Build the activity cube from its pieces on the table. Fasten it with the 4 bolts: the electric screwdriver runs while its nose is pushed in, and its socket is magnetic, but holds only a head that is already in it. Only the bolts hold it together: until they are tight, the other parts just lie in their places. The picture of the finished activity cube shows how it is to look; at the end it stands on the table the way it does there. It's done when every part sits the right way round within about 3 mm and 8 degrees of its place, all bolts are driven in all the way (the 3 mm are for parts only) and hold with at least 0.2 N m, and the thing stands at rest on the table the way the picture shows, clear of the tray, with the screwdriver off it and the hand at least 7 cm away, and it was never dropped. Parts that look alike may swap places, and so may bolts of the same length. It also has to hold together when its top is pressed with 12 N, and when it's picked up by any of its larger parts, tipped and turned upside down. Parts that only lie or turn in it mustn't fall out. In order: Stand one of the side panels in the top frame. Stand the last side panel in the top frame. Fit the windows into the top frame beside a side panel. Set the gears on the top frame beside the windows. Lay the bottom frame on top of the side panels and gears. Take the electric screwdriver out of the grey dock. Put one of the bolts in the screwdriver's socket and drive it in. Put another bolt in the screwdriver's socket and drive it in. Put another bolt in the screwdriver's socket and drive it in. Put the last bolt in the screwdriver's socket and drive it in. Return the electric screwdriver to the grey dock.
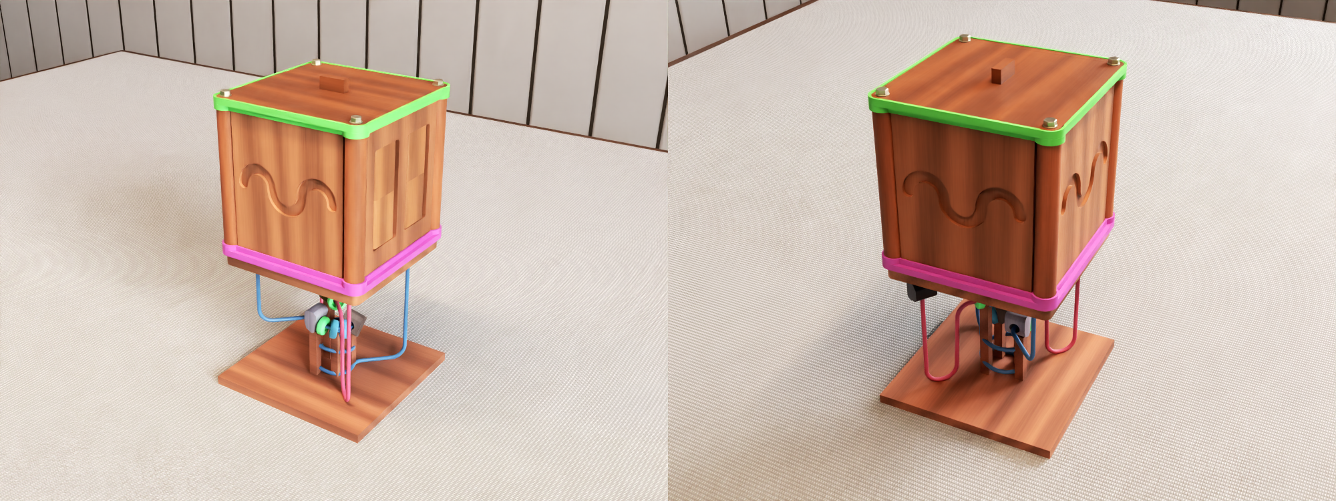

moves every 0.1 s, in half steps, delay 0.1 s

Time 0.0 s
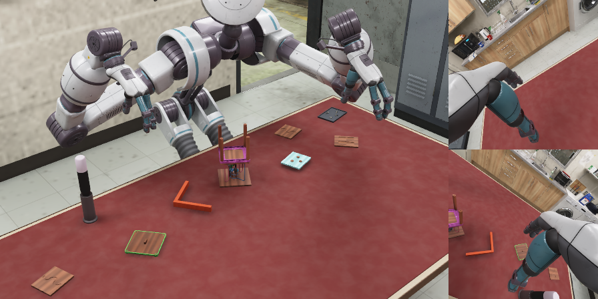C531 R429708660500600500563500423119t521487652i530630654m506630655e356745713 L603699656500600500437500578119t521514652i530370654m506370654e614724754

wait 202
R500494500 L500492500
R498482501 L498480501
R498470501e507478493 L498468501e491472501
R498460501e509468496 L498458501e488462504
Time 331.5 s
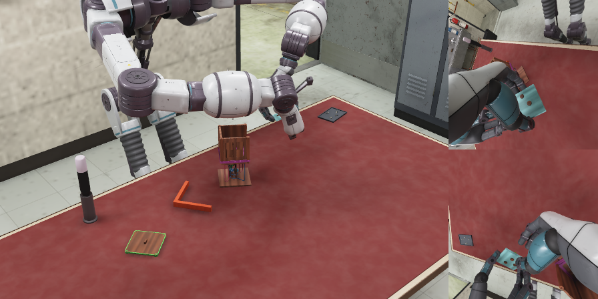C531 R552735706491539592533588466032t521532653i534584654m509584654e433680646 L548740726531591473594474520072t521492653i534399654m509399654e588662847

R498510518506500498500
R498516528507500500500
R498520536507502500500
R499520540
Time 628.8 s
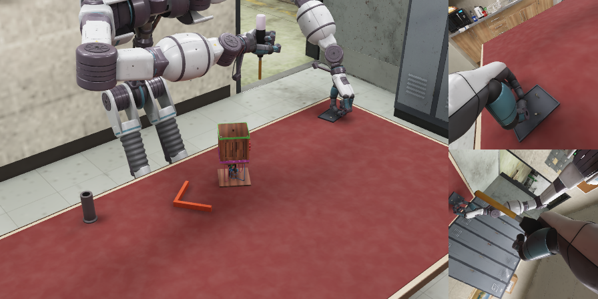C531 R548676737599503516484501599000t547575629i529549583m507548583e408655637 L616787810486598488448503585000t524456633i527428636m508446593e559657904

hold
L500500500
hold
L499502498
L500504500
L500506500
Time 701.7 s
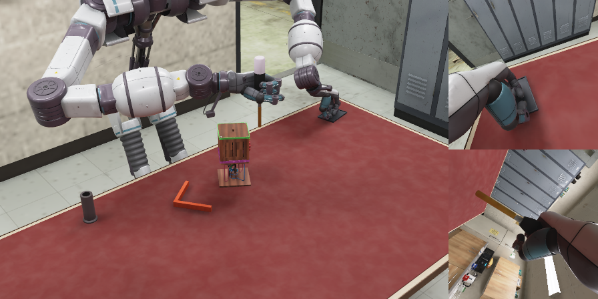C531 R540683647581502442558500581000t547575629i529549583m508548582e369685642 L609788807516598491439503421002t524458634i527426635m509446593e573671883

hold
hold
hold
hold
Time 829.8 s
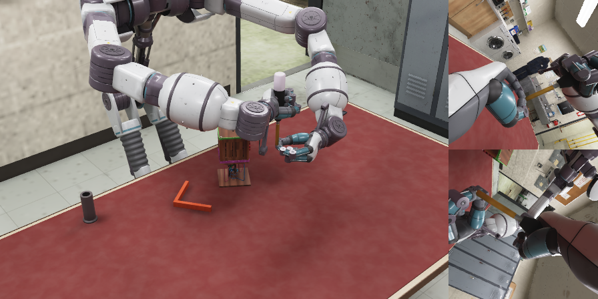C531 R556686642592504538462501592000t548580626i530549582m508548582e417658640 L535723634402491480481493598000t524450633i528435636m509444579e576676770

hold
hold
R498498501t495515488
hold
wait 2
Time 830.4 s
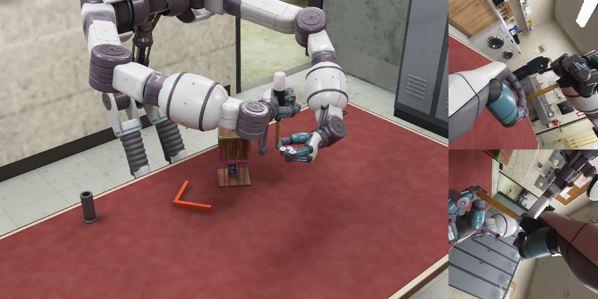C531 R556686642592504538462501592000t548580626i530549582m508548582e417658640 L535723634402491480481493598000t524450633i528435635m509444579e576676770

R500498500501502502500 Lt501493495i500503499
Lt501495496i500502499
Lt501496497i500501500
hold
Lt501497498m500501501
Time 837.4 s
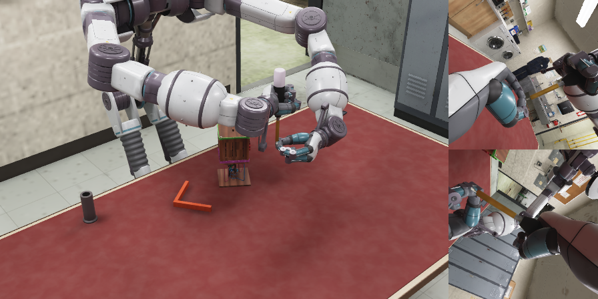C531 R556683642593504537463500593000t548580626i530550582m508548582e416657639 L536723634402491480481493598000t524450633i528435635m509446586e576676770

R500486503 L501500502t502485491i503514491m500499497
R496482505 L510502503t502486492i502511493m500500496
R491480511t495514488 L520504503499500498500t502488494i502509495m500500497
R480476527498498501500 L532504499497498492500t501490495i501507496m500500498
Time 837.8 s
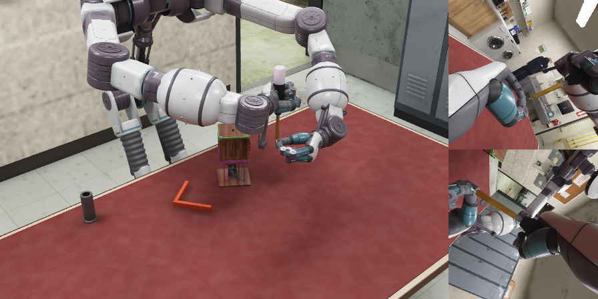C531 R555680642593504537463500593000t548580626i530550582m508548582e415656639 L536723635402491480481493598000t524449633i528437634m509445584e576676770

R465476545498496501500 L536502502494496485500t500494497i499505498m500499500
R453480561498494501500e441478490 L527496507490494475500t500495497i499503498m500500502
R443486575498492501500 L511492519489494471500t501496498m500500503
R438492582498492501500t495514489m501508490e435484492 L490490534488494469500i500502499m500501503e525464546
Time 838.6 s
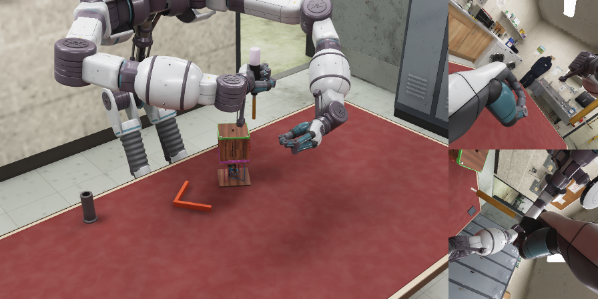C531 R537676668590504543457501590000t548580625i530550582m508548582e392651636 L538724644406519472474514595000t524448633i528436635m509446586e583669784

R444510582500490503500t495514490e458496500 L437498573492496479500
R442516581500490503500 L435502574493496480500
R444520580498488501500e467502502 L434502572493498483500
R444524580498488501500 L435506571494498485500
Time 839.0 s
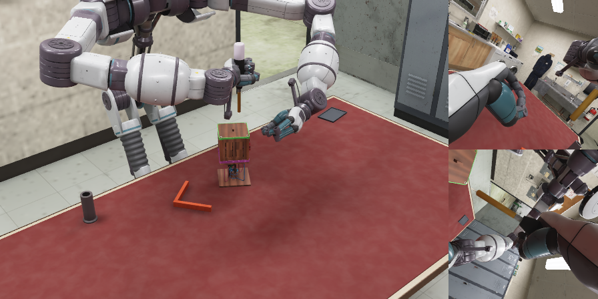C531 R526678686588504548452501588000t548580626i530550582m508548582e382652636 L525724659412532466473525593000t524448633i528436635m509446585e588671803

R447526580498488501500m499508490e478504501 L437504570492498486500
R450532578500488503500 L437508573492498486500
R454538577500486503500t496514489e493510500 L435510571493498487500e489552574
R458548572497484502500 L437510570493498487500
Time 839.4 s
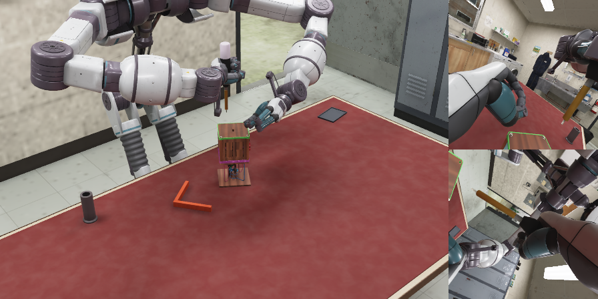C531 R514684703584503554446502584000t548580626i530550582m507548582e376654637 L512726674417540462475533591000t524448633i528436635m509446585e588681820

R466556562497484502500 L441518565495498489500e479562567
R480560541498488501500e520524498 L450524553497498492500
R494550522498492501500 L465522537
R499536508 L480518520
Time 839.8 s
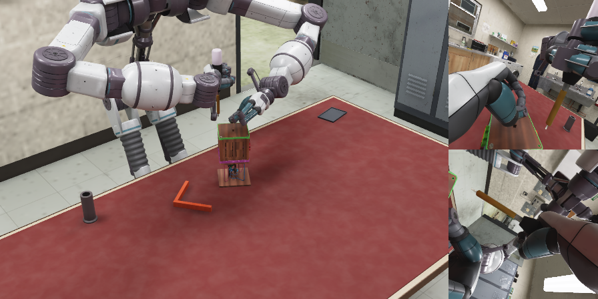C531 R507695716578503562438502578000t548580626i530550582m507549582e377659637 L500729688421546459476538589000t524448633i528436635m509446585e583694834

R500520503 L491514509
R500508500
L498502501
R500500500
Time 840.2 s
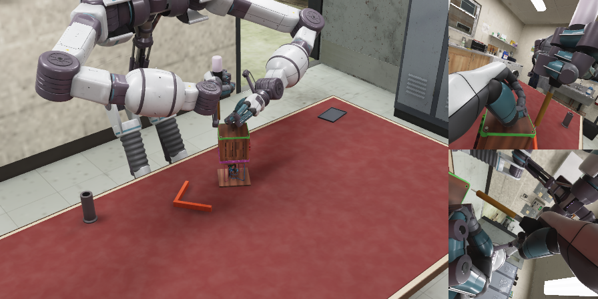C531 R507701717577504563437502577000t548580626i530550582m507549582e379662637 L497732691421546459476539589000t524448633i528436635m509446585e582698837

hold
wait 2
Rm500508490
hold
L500500500
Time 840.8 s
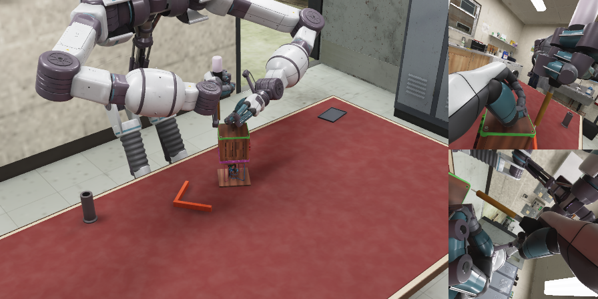C531 R507701718577504563437502577000t548580626i530550582m508549582e379662637 L497732691421546459476539589000t524448633i528436635m509446585e582698837

hold
hold
hold
hold
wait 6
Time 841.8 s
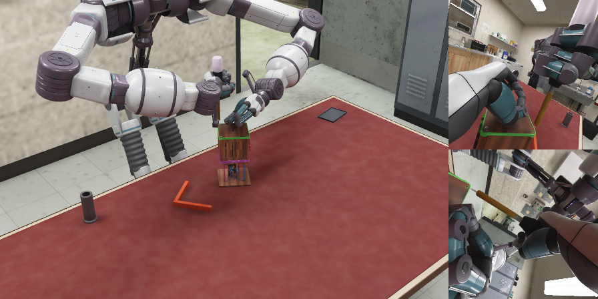C531 R507701717577504563437502577000t548580626i530550582m508549582e379662637 L497732691421546459476539589000t524448633i528436635m509446585e582698837

hold
hold
hold
hold
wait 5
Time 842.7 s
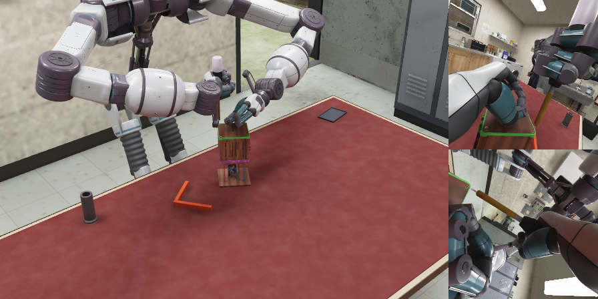C531 R507701717577504563437502577000t548580626i530550582m508549582e379662637 L497732691421546459476539589000t524448633i528436635m509446585e582698837

hold
hold
Rm501508491
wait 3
R500502500m500508490
R503504500
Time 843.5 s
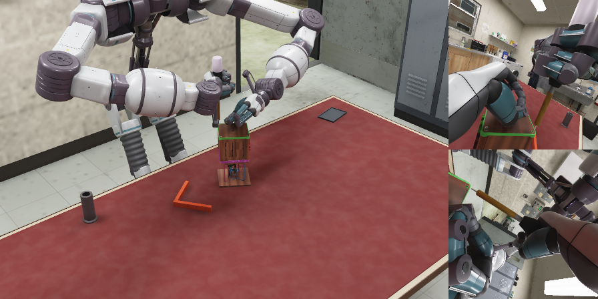C531 R507701717577504563437502577000t548580626i530550582m508549582e379662637 L497732691421546459476539589000t524448633i528436635m509446585e582698837

R503504500
hold
Rm499508490
hold
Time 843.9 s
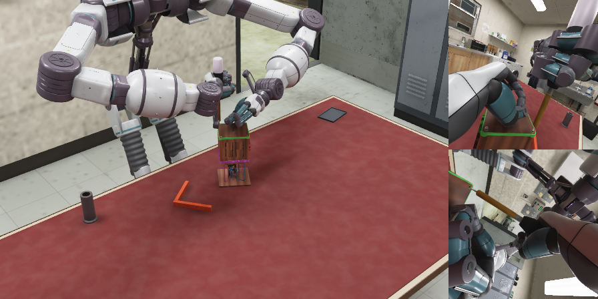C531 R508702717577504563437502577000t548580626i530550582m508549582e380662637 L497732691421546459476539589000t524448633i528436635m509446585e582698837

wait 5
Rm500508490
hold
hold
hold
hold
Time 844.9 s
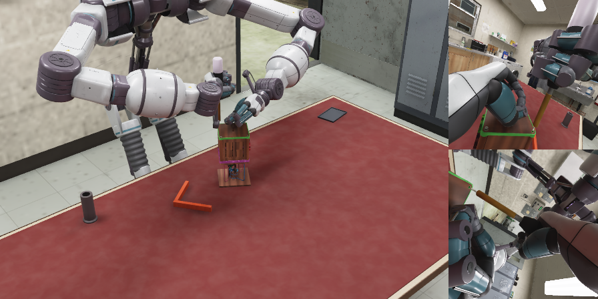C531 R508702717577504563437502577000t548580626i530550582m508549582e380662637 L497732691421546459476539589000t524448633i528436635m509446585e582698837

hold
hold
hold
hold
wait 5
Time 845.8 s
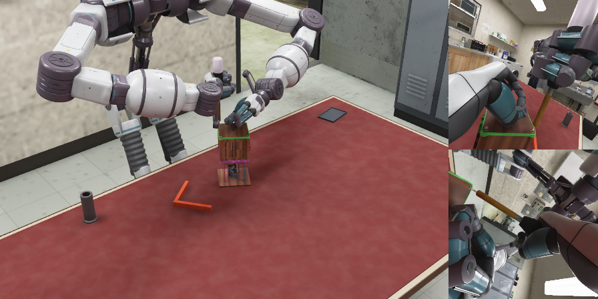C531 R508702717577504563437502577000t548580626i530550582m508549582e380662637 L497732691421546459476539589000t524448633i528436635m509446585e582698837

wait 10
R500502500
hold
R499502498
hold
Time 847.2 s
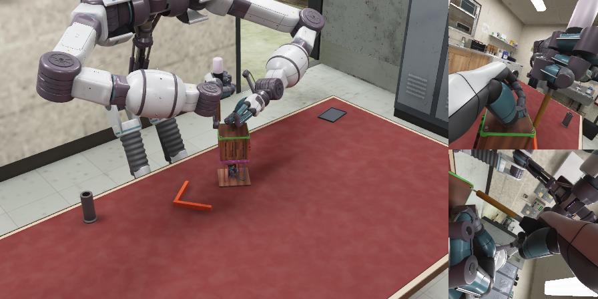C531 R508702717577504563437502577000t548580626i530550582m508549582e380662637 L497732691421546459476539589000t524448633i528436635m509446585e582698837

R500502500t495514489i502505487
hold
R500504500
R498504501e506494501
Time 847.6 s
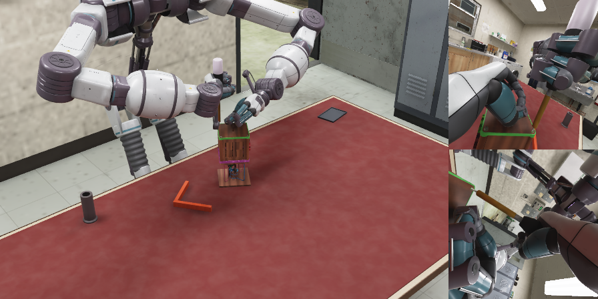C531 R508703717577504563437502577000t548580626i530550582m508549582e380663637 L497732691421546459476539589000t524448633i528436635m509446585e582698837

hold
Ri501505487
R500500500
hold
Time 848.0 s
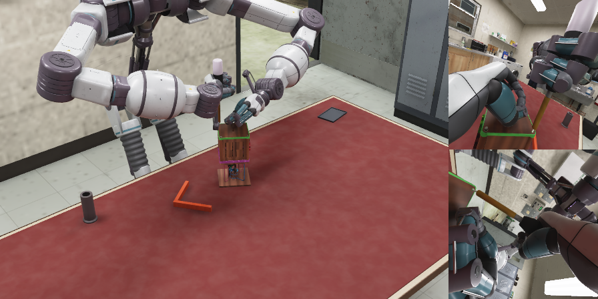C531 R507703717577504563437502577000t548580626i530549582m508549582e380662637 L497732691421546459476539589000t524448633i528436635m509446585e582698837

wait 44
Ri501505487
hold
hold
hold
hold
hold
hold
hold
hold
hold
R500502500
R500506500
R500510500
R500510500
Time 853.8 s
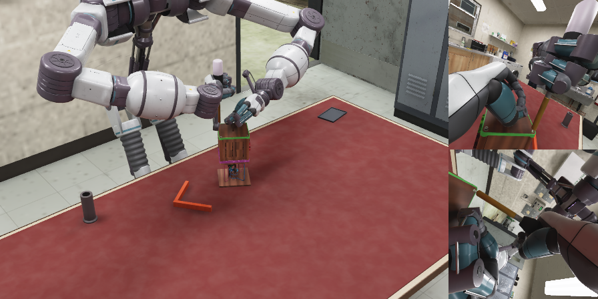C531 R508704717577504563437502577000t548580626i530550582m508549582e380663637 L497732691421546459476539589000t524448633i528436635m509446585e582698837

R501512502
R503510500
hold
R503506498m501508490
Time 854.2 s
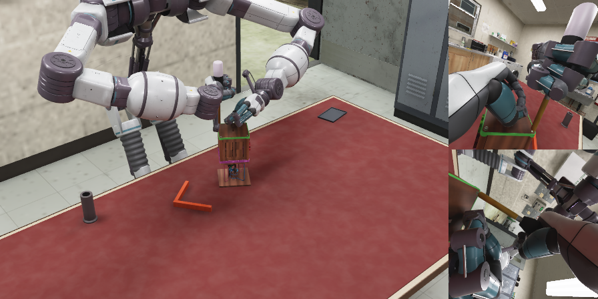C531 R508705718577505563436502577000t548580626i529550582m507549582e381663637 L497732691421546459476539589000t524448633i528436635m509446585e582698837

R504508499
R504508499
R503508498
R503508498
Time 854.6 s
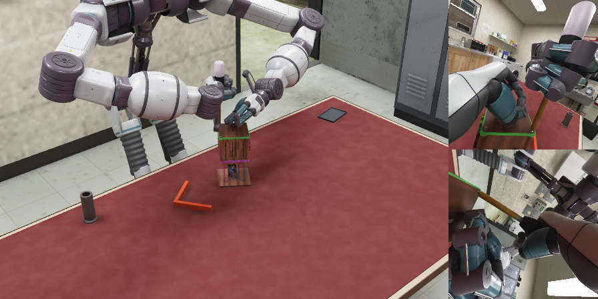C531 R508706718577506563437502577000t548580626i530550582m508549582e382663637 L497732691421546459476539589000t524448633i528436635m509446585e582698837

R503508498
R503510498m500508490
hold
hold
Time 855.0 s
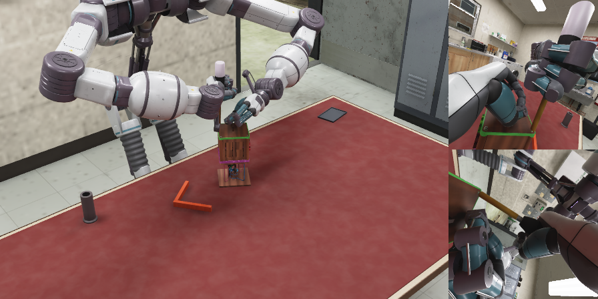C531 R509706718577507563437502577000t548580626i530550582m508549582e382662637 L497732691421546459476539589000t524448633i528436635m509446585e582698837

hold
hold
R500510497
hold
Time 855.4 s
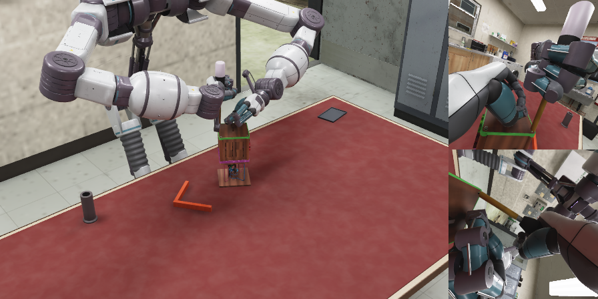C531 R509706718577508563437502577000t548580626i530550582m508549582e382662637 L497732691421546459476539589000t524448633i528436635m509446585e582698837

Rm500508490
hold
Rt496513489
hold
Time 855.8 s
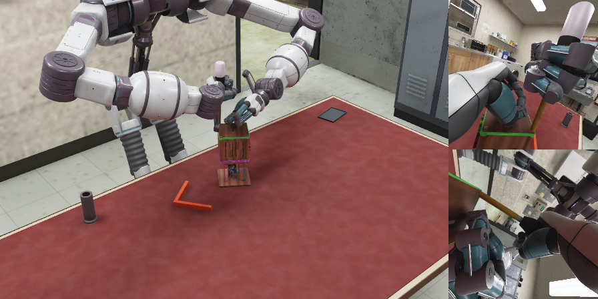C531 R509707718577508563437502577000t548580626i529550582m508548582e382662637 L497732691421546459476539589000t524448633i528436635m509446585e582698837

hold
Re454692535
hold
Rt496513490i501505488
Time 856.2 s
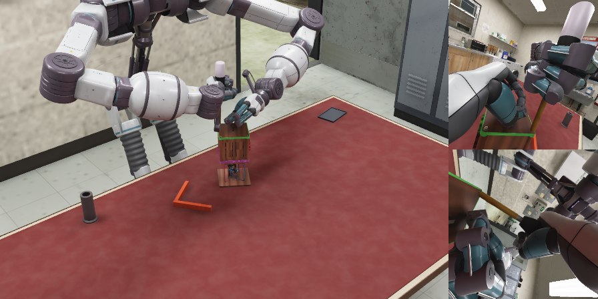C531 R509706719577507564436502577000t548580625i530550582m508549582e381667637 L497732691421546459476539589000t524448633i528436635m509446585e582698837

R502510489
Rm499508490
hold
hold
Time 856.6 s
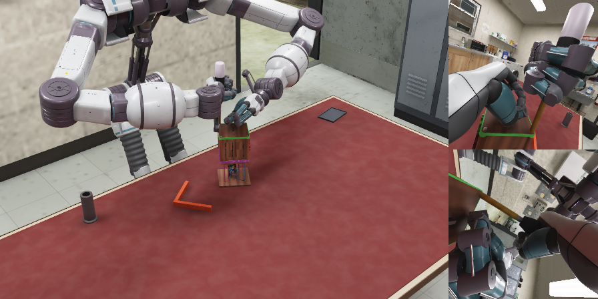C531 R509707718577508563436502577000t548580625i529550582m508548582e377685641 L497732691421546459476539589000t524448633i528436635m509446585e582698837

R502510496m500508490
hold
hold
Rt496513491
